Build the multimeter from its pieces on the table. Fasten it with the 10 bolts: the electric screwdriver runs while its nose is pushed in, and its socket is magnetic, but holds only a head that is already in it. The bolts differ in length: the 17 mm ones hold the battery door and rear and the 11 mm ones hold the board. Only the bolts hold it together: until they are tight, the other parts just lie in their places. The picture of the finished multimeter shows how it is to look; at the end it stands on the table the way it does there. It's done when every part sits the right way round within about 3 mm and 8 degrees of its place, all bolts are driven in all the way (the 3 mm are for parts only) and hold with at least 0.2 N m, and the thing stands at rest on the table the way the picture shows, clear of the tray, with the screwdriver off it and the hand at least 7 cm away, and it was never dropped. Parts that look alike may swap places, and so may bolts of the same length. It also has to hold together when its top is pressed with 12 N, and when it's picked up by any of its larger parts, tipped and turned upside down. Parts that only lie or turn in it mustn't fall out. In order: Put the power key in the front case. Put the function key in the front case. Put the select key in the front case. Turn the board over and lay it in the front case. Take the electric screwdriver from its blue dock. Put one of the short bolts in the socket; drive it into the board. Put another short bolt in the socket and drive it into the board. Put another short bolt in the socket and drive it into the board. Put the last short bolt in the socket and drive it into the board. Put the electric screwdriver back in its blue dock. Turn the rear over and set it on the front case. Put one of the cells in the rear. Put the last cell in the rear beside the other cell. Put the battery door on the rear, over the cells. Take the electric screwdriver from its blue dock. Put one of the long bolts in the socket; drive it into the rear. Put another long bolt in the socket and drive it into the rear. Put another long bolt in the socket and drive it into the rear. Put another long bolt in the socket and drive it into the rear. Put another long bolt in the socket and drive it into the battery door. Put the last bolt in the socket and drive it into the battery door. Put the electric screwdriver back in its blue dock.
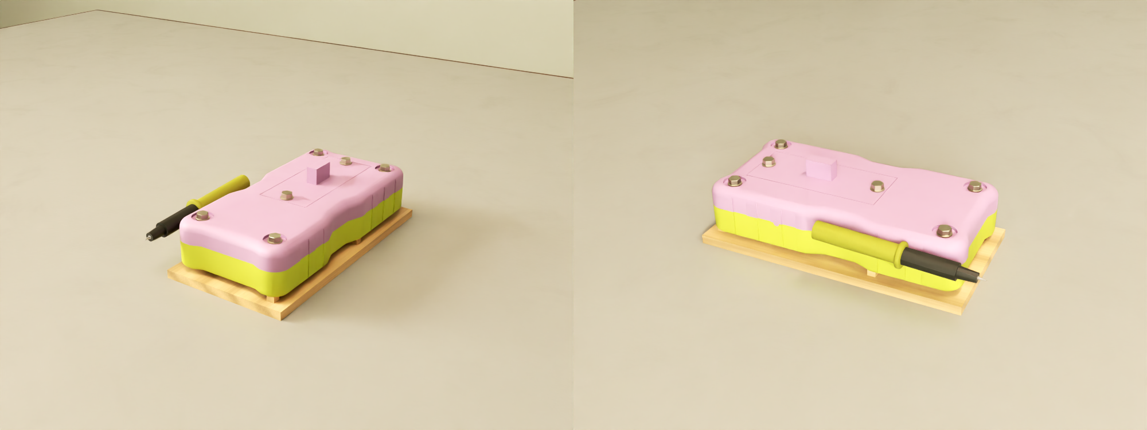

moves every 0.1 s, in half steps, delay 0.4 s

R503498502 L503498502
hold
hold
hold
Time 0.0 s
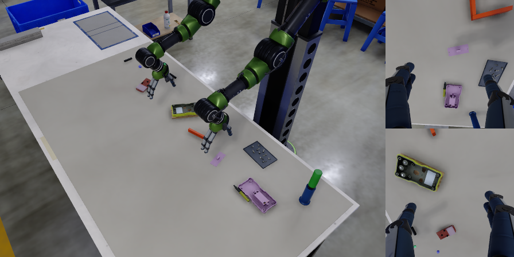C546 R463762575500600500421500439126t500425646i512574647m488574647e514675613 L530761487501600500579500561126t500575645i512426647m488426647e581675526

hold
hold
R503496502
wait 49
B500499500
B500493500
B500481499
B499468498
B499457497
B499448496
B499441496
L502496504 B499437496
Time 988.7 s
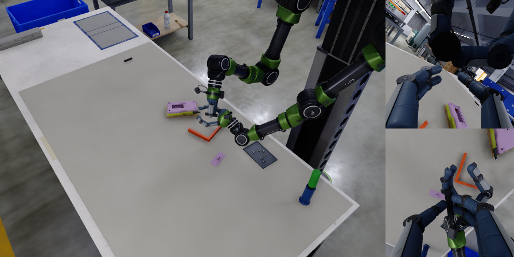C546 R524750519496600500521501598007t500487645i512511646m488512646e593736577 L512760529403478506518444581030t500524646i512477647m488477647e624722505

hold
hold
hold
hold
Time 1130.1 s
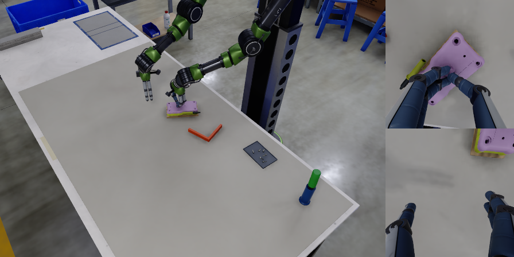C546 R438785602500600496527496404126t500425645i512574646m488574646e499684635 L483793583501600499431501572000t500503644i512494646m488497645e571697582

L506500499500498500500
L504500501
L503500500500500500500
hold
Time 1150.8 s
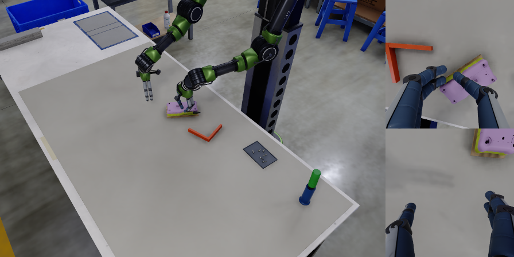C546 R438785602500600496527496404126t500425645i512574646m488574646e499684635 L495780554495600496415498553012t500515645i512486646m488486646e590704579

L548484393495474506500
L551484395495474506500
L552484391495474506500
L552484388495472506500
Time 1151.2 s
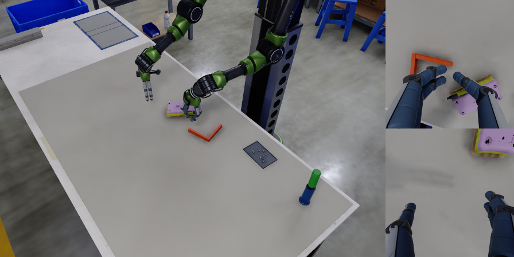C546 R438785602500600496527496404126t500425645i512574646m488574646e499684635 L502778538493600494409496540012t500515645i512486646m488486646e595705577

L548486390496472505500
L545488401496474505500
L538490423495480503500
L529490447496486502500
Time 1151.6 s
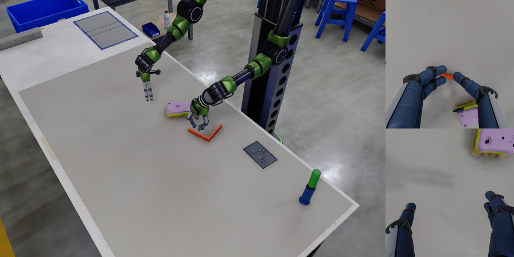C546 R438785602500600496527496404126t500425645i512574646m488574646e499684635 L510775518490599490404493526012t500515645i512486646m488486646e598705575

L517492472
hold
hold
hold
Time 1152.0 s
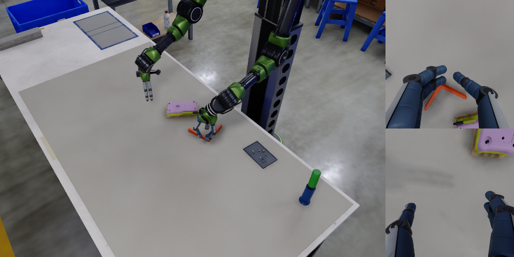C546 R438785602500600496527496404126t500425645i512574646m488574646e499684635 L517774503489599487401491513012t500515645i512486646m488486646e598704571

hold
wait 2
B500502500
B499507500
B498515500
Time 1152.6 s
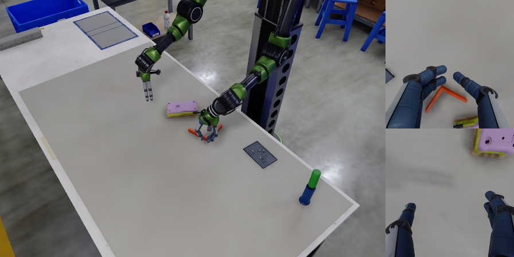C546 R438785602500600496527496404126t500425645i512574646m488574646e499684635 L518773502490599486401491512012t500515645i512486646m488486646e598704571

B497522500
B496528500
B495534500
B495540500
B494545500
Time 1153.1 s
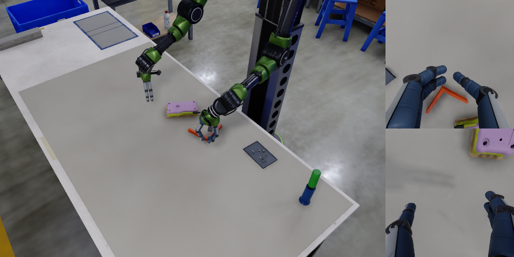C546 R440785600500600495527495404126t500425645i512574646m488574646e503684632 L520773500490599486401492512012t500515645i512486646m488486646e602704567

B493550500
B493555500
B493559500
B492563500
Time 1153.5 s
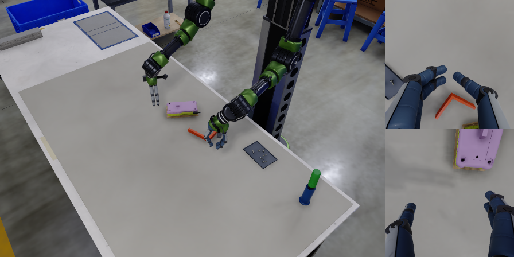C546 R451785589500600496527496404126t500425645i512574646m488574646e514684620 L531773489490599486401491512012t500515645i512486646m488486646e613704556

B491566500
B491569499
B490571499
B490572500
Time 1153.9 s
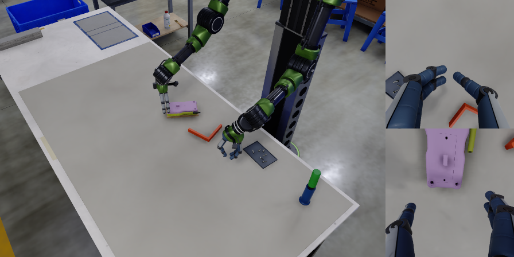C546 R470785570500600496527496404126t500425645i512574646m488574646e531684603 L549773470490599486401491512012t500515645i512486646m488486646e630704539

B490572500
B491572500
B490572500
B491571500
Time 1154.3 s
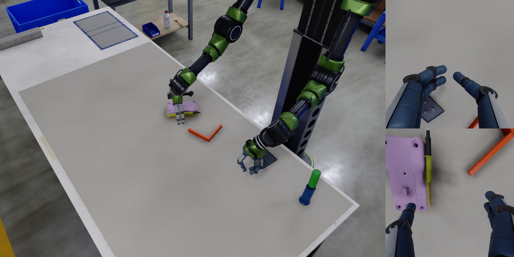C546 R488785552500600496527496404126t500425645i512574646m488574646e552684583 L567773452490599486401491512012t500515645i512486646m488486646e651704518

B491569500
B491566500
B491563500
B492559500
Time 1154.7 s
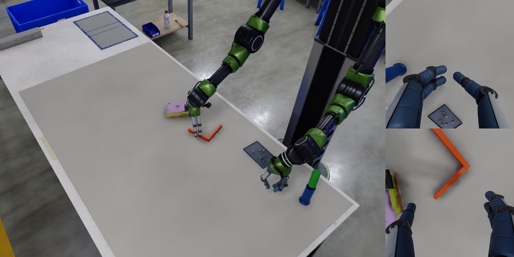C546 R512785528500600496527496404126t500425645i512574646m488574646e573684561 L591773428490599486401491512012t500515645i512486646m488486646e672704496

B493555500
B493551500
B494546500
L500498503 B495540500
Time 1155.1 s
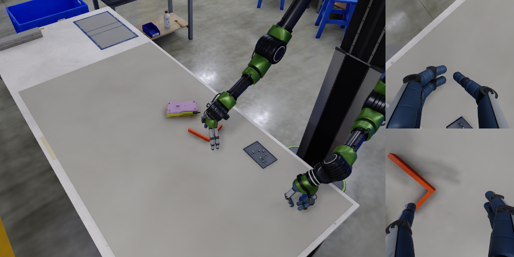C546 R529785511500600496527496404126t500425645i512574646m488574646e592684542 L608773411489599487401491512012t500515645i512486646m488486646e690704478

B496534500
B496528500
B497521500
B498514500
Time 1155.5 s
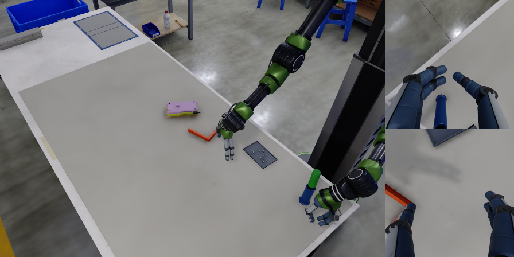C546 R543785496500600496527496404126t500425645i512574646m488574646e606684529 L623773396489599487401491512012t500515645i512486646m488486646e704704464

B499508500
hold
hold
hold
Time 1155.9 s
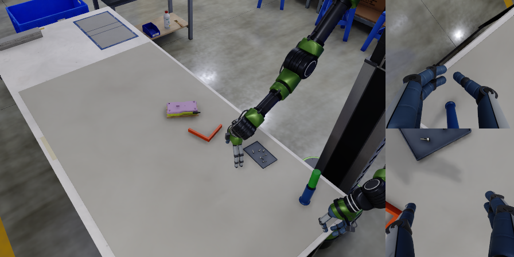C546 R551785488500600496527496404126t500425645i512574646m488574646e612684522 L630773388489599487401491512012t500515645i512486646m488486646e711704457

hold
hold
hold
hold
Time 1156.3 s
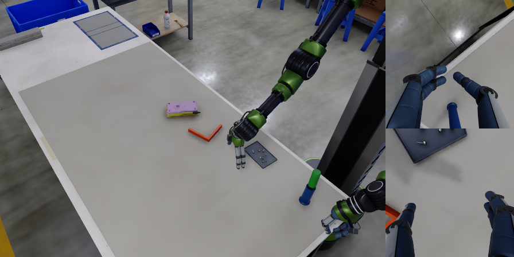C546 R551785488500600496527496404126t500425645i512574646m488574646e613684521 L631773388490599486401491512012t500515645i512486646m488486646e711704456

hold
hold
hold
hold
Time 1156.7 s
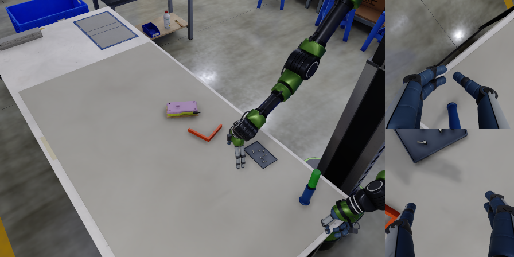C546 R552785488500600496527496404126t500425645i512574646m488574646e613684521 L631773388490599486401491512012t500515645i512486646m488486646e711704456

hold
hold
hold
Rt500501500i500498500m500498500
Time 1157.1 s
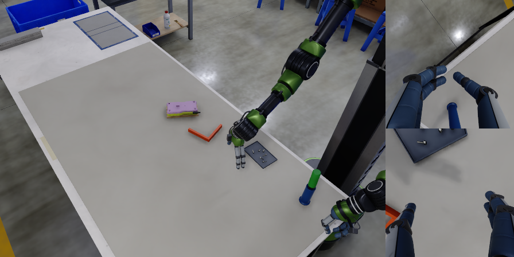C546 R551785488500600496527496404126t500425645i512574646m488574646e613684521 L631773388490599486401491512012t500515645i512486646m488486646e711704456

R503498502498496503500t500510500i500490500m500490500
R506498502492490507500t500512500i500487500m500487500
R511496499487476513500t500511500i500488500m500488500
R518490496482460516500t500511500i500488500m500488500
R530482488482444516500t500511500i500488500m500488500
R542472479487434513500t500511500i500488500m500488500
R556464465494430508500t500510500i500488500m500488500
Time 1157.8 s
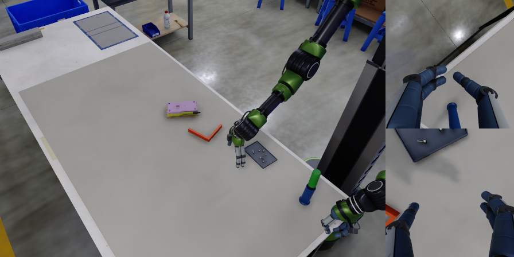C546 R552785488498600493530494405110t500435646i512563647m488562647e618689526 L631773387490599486401491512012t500515645i512486646m488486646e711704456

R569456455501430506500t500511500i500488500m500488500
R579450448505436504500t500511500i500488500m500488500
R586444445506442502500t500511499i500495500m500495500
R590442443507448501500t500510499i500495500m500495500
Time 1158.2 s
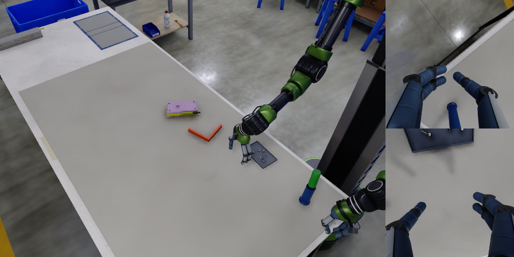C546 R557781485494598483560490421083t500448646i512548647m488548647e633700537 L631773388490599486401491512012t500515645i512486646m488486646e711704456

R594442442507452501500t500505500i500496500m500496500
R595442440507458501500t500503500i500497500m500497500
R598442440507462501500t500511498i500491499m500491499
R598440440507464501500t500518495i500486497m500486497
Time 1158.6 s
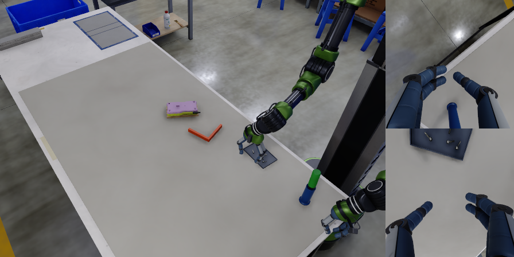C546 R570773475498599484586494449059t500461646i512537647m488537647e643703540 L631773387490599486401491512012t500515645i512486646m488486646e711704456

R596440443507466501500t500498500i500501500m500501500
R596442443507468501500i500505501m500505501
R594446442507470501500
R595448440507472501500t500496501
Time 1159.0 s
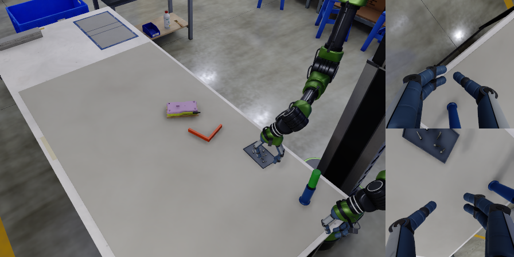C546 R587763465500599489596497472043t500471644i512531646m488530646e648704540 L631773388490599486401491512012t500515645i512486646m488486646e711704456

R595448440506474502500
R594448442506474502500m500501500
R590446446506476502500
R577454456506480499500
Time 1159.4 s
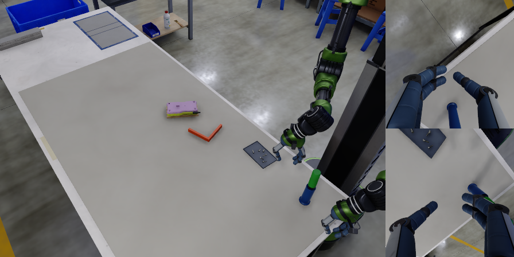C546 R604753454501600494600499491048t500466645i512532646m488532647e651703536 L631773388490599486401491512012t500515645i512486646m488486646e711704456

R557464469504486498500
R536478483503492500500
R518488494
R507496501500498500500
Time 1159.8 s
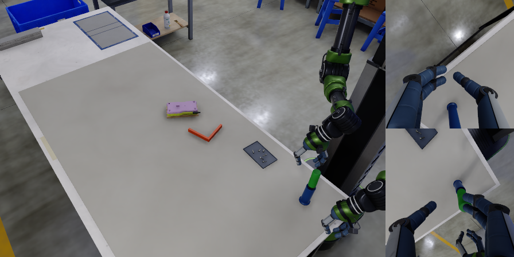C546 R620744444500600498600501506050t500466645i512532647m488533647e654701529 L631773387490599486401491512012t500515645i512486646m488486646e711704456

hold
hold
hold
hold
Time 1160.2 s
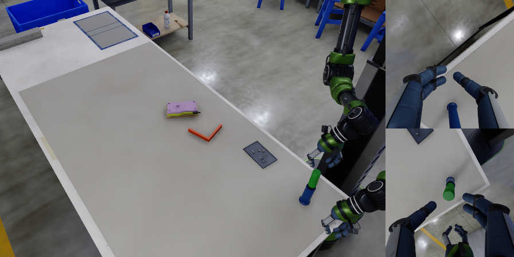C546 R626740440500600500599500511050t500466645i512532647m488533647e655700526 L631773387490599486401491512012t500515645i512486646m488486646e711704456

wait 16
R499504502t500502500i500499500m500498500
R494512501501500498500t500505499i500496499m500496499
R493528499502500497500t500501500i500499500m500499500
R493548499i500501500
R494566501501500496500
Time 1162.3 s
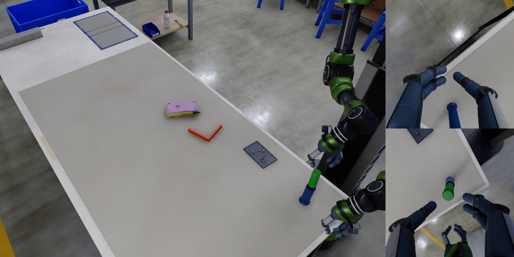C546 R626740440500600500599500511050t500466645i512532647m488533647e655700527 L631773387489599486401491512012t500515645i512486646m488486646e711704456

R498574503m500501500
R498576506
R498578506500500500500
R498578506
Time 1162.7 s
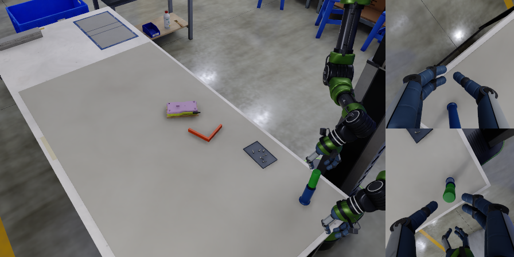C546 R625746440501600501599498512046t500468645i512531646m488531646e655700526 L631773387490599486401491512012t500515645i512486646m488486646e711704456

R500576503
R502568501
R502556501
R503538502
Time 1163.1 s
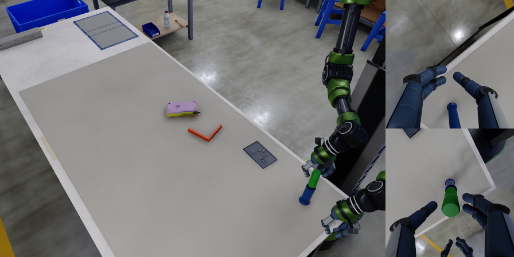C546 R624760440503600501599497511047t500467645i512532646m488532646e654700526 L631773387489599486401491512012t500515645i512486646m488486646e711704456

hold
hold
hold
hold
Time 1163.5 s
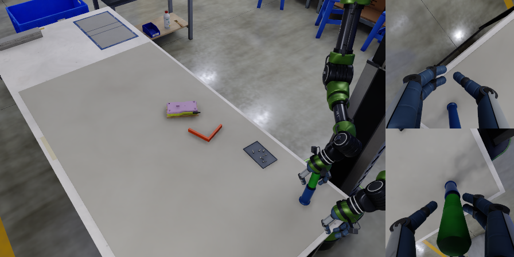C546 R624772440503600502599497511047t500467645i512532646m488532646e654699525 L631773387490599486401491512012t500515645i512486646m488486646e711704456

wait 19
R502500501
R503500500
R506500499
R507502501
R506504502
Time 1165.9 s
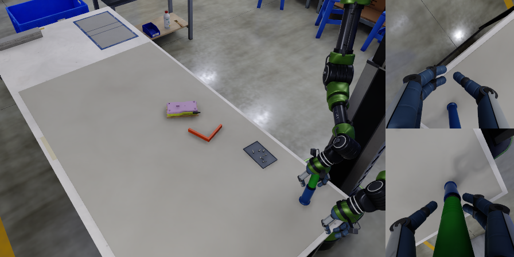C546 R625773440503600501599497511047t500467645i512532646m488532646e654699525 L631773387489599486401491512012t500515645i512486646m488486646e711704456

R502506504
R500506503
R499506504
R500506503
